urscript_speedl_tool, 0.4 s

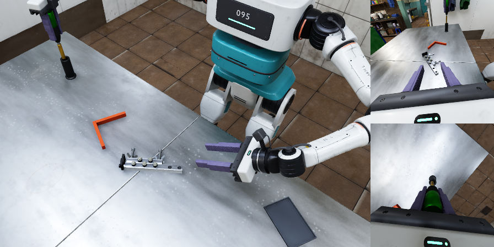R -508 741 1091, -1 100 0, 27 0 96, 36. L 66 791 548, -79 46 40, 45 0 89, 56. Base. Camera 1723, 1 76 65, 100 -1 0

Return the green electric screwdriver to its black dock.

speedl(in_tool([0.002, 0.003, 0.022, 0.00, 0.00, 0.00]), a=5) # right
rq_move(255) # right
speedl(in_tool([0.000, 0.000, 0.000, 0.00, 0.00, 0.00]), a=5) # left
rq_move(143) # left
set_base([0.000, 0.000, 0.000])
